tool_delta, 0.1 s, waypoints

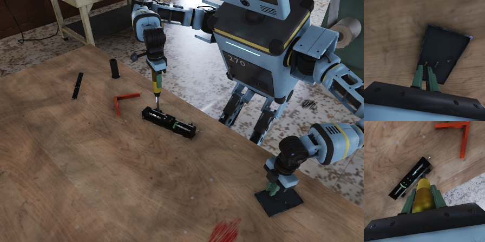R -104 684 974, 0 100 0, -44 0 90, 35. L 326 850 542, -12 99 -6, 40 0 -92, 10. Base. Camera 879, 0 68 73, 100 -1 0

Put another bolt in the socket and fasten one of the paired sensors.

R500500497500500500491 L500500499500500499501 B500501500
